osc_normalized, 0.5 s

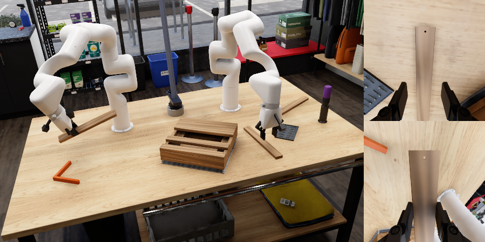R 286 -565 169, -37 33 -87, -93 -7 36, 37. L 528 334 86, -1 0 -100, 11 -99 0, 56. Camera 1753 -376 946, -85 20 -49, 26 96 -6

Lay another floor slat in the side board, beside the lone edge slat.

[0.352, 0.500, 0.256, 0.402, 0.164, 0.243, 1.00, 0.024, 0.019, -0.166, -0.003, 0.005, -0.019, -0.26]
